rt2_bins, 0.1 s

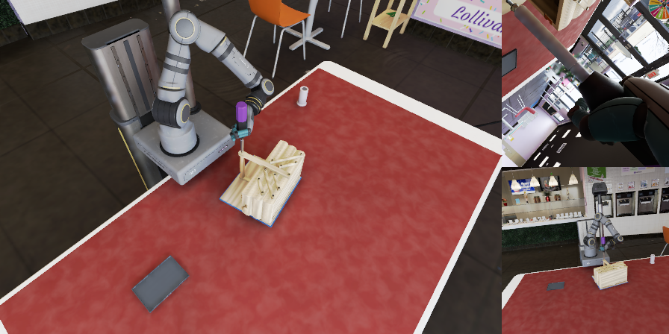R 272 54 271, -34 -93 -10, 94 -34 -8, 0, tips 31 55 86, 16 29 61, 5 28 60. Base. Camera 761 -390 946, -40 46 -79, 74 67 1

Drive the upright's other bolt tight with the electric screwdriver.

0 128 128 128 128 128 128 255 128 128 128 128 128 128 128 128 128 128 128 128
